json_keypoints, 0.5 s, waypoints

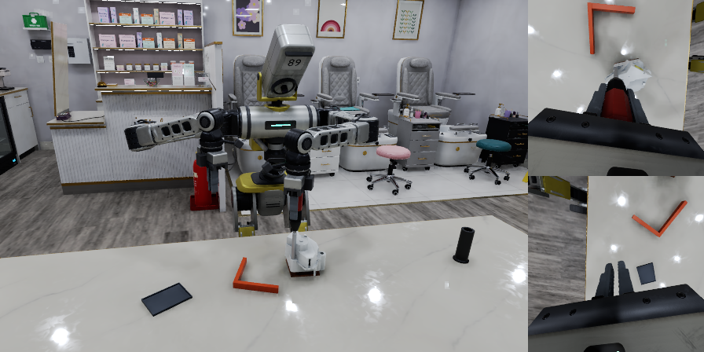R 345 -265 252, 0 0 -100, 92 40 0, 9. L 483 -40 216, 1 0 -100, -87 49 -1, 33. Base. Camera 1329 -301 645, -92 18 -34, 19 98 1
{"right": {"points": [345.1, -265.2, 371.8, 331.5, -271.3, 251.8, 358.4, -259.6, 251.8]}, "left": {"points": [482.1, -40.3, 336.2, 459.7, -26.9, 216.0, 506.2, -53.1, 216.3]}, "base": [0.0, 0.0, 0.000]}

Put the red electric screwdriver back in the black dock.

{"right": {"points": [345.4, -264.8, 371.5, 331.6, -270.9, 251.5, 358.8, -259.0, 251.4]}, "left": {"points": [481.9, -40.4, 416.0, 463.9, -30.0, 295.9, 501.7, -51.4, 296.2]}, "base": [-0.1, 0.0, 0.000]}
